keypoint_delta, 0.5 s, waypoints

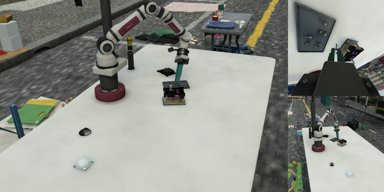R 160 710 1502, -23 84 -50, 39 -39 -83, 8. Camera 1535, -2 47 88, 100 4 0

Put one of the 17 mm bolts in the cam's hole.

R510511462449403419458416444
